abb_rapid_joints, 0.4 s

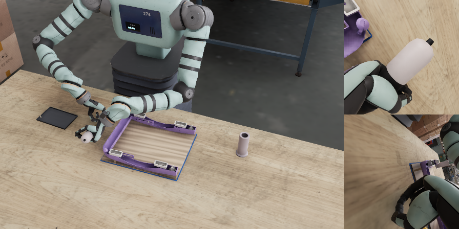R joints 43 47 -60 105 93 -58 -52, 399 -77 4, 28 11 -95, -39 92 -1, 0, tips 15 33 90, 16 43 92, 6 37 53. L joints 36 7 -28 83 48 -61 152, 563 -66 76, 38 -92 -8, -32 -21 92, 0, tips 13 -31 102, 17 -37 103, 4 -35 101. Torso joints 240. Base. Camera 1477 688 1132, -71 -28 -64, -37 93 1
T_ROB_R: MoveAbsJ [43.5,47.2,-59.9,105.5,93.4,-57.6,-52.0], vmax, fine, tool0;
T_ROB_R: g_MoveTo 0.0;
T_ROB_R: Set_thumb [15.1,32.9,90.2];
T_ROB_R: Set_index [16.4,42.5,91.7];
T_ROB_R: Set_middle [5.6,37.3,53.3];
T_ROB_L: MoveAbsJ [35.6,6.9,-28.2,83.3,48.5,-60.7,152.4], vmax, fine, tool0;
T_ROB_L: g_MoveTo 0.0;
T_ROB_L: Set_thumb [12.8,-30.9,101.9];
T_ROB_L: Set_index [17.3,-37.0,103.1];
T_ROB_L: Set_middle [3.6,-35.3,100.7];
Set_torso [239.6];
Set_base [0.0,0.0,0.0];

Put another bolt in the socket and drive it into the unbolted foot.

T_ROB_R: MoveAbsJ [42.5,46.9,-59.9,105.0,92.6,-56.7,-53.1], vmax, fine, tool0;
T_ROB_R: g_MoveTo 0.5;
T_ROB_R: Set_thumb [17.3,44.3,83.1];
T_ROB_R: Set_index [18.2,31.9,84.5];
T_ROB_R: Set_middle [5.6,37.3,53.8];
T_ROB_L: MoveAbsJ [35.0,6.8,-29.5,83.7,47.4,-60.8,153.9], vmax, fine, tool0;
T_ROB_L: Set_thumb [17.8,-46.9,95.9];
T_ROB_L: Set_index [14.4,-14.5,88.4];
T_ROB_L: Set_middle [3.7,-35.2,100.9];
